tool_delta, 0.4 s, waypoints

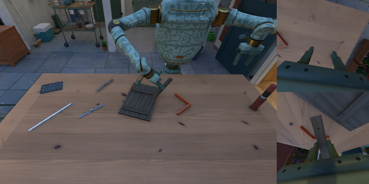R 154 573 644, 64 77 -2, -37 33 87, 29. L 638 442 725, -1 100 -1, 100 1 0, 60. Base. Camera 690, 1 69 72, 100 -1 0

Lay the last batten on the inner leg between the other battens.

R567522474487540547490 L500501500499500500500 B500500500
